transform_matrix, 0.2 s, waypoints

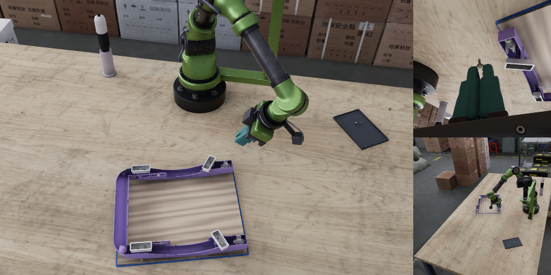R 284 169 118, -20 -50 -84, 98 -8 -19, 5. Camera 1114 230 961, -69 -13 -71, -18 98 0
matrix: -0.028 0.979 -0.201 0.284 0.865 -0.077 -0.496 0.169 -0.501 -0.188 -0.845 0.118; gripper: 0.005

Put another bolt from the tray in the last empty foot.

matrix: 0.016 0.965 -0.260 0.303 0.817 -0.163 -0.554 0.128 -0.577 -0.204 -0.791 0.115; gripper: 0.013
